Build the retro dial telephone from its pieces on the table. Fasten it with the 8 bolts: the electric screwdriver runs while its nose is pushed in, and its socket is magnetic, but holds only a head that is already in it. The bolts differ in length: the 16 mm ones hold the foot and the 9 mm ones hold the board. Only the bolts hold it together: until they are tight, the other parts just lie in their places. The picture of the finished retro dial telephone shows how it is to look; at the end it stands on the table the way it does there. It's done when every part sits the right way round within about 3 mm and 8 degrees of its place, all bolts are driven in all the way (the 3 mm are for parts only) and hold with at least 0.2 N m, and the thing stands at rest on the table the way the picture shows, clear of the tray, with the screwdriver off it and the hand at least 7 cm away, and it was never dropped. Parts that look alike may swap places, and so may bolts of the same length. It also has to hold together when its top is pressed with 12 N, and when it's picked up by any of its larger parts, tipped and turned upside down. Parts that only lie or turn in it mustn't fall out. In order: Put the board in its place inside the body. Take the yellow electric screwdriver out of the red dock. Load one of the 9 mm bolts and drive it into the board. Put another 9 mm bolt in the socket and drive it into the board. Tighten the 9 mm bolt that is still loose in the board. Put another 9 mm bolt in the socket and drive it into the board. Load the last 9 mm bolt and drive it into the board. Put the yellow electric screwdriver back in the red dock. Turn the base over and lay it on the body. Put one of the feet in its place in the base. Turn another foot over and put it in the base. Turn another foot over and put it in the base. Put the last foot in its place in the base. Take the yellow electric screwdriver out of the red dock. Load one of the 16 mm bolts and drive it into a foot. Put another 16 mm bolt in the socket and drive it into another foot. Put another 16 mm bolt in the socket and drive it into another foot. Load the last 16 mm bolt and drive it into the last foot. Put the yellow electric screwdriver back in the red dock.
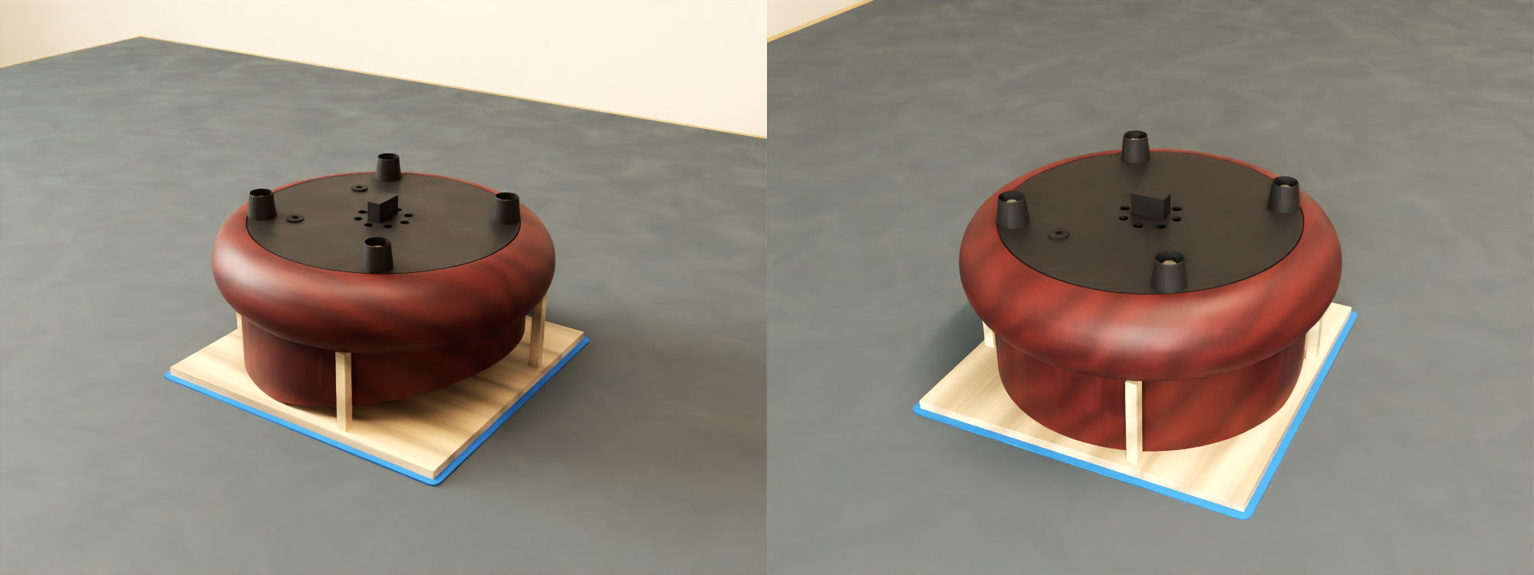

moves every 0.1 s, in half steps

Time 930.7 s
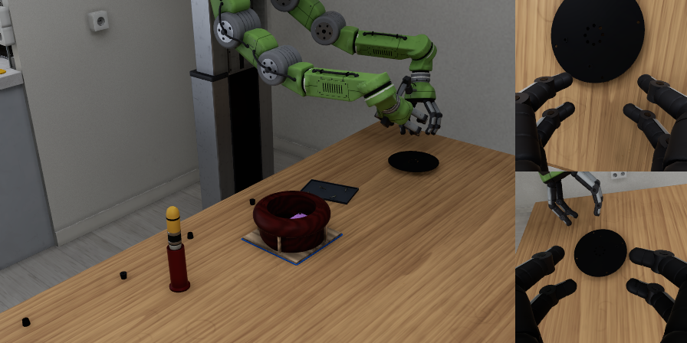C525 R599668686544563563578507438061t519456646i518533634m482533634r482467635e512625695 L621694735494591458427525564065t518544647i518464647m482464647r482532646e554624791

R517538516444454460500t500508490i500489497m500490497r500510496 L492518508473542481500t500491500i500512500m500512500r500488500
R514538517445452462500t500511488i500490499m500490499r500510499 L492518508474540480500t500489500i500512500m500513500r500488500
R513540519444450464500t500508493i500494500m500494500r500506500 L492516508473540477500t500488500i500513500m500513500r500490500
R516540518445446467500t500502496i500495500m500495500r500505500 L490514507471540476500t500487500i500511500m500511500r500495500
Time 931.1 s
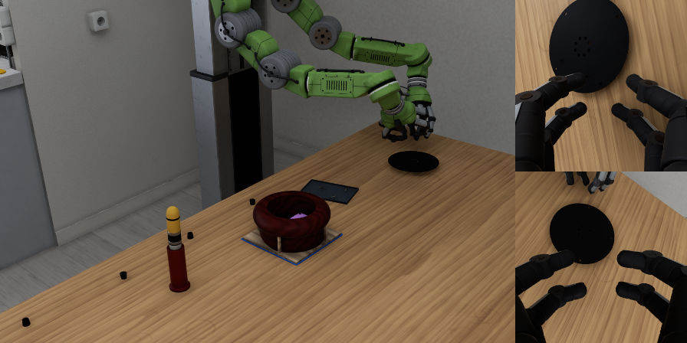C525 R603677689543575550590463478037t519469633i518522631m482522631r482478631e512629700 L619698736492581443455549575038t518532647i518478647m482478647r482519647e552628793

R517538516445446471500t500500498i500495500m500495500r500505500 L491516509470538474500t500487500i500506500m500506500r500496500
R519538517446444474500t500501498i500495500m500495500r500505500 L491518509469536471500t500487499i500504499m500504499
R519540517445442476500t500503499i500495500m500495500r500505500 L492516508470536469500t500496499i500507498m500507498r500493499
R519540517446440478500t500503500i500495500m500495500r500505500 L492514508475530472500t500494497i500514495m500513495r500487495
